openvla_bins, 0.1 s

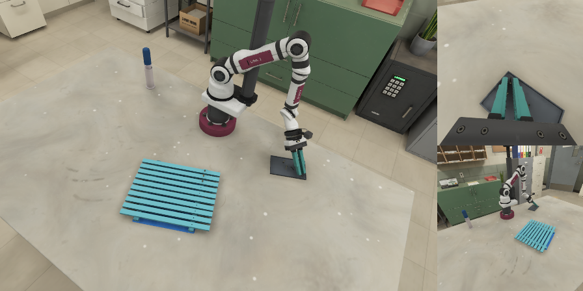R 335 105 1120, 24 96 13, -90 27 -33, 11. Camera 902, 9 -65 -75

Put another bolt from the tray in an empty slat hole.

128 129 129 128 128 128 35
